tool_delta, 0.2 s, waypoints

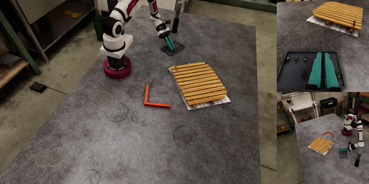R 233 720 930, 48 53 -69, -82 -1 -57, 6. Camera 745, 0 79 61, 100 0 0

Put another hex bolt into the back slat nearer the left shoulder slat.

R520507501493497499499
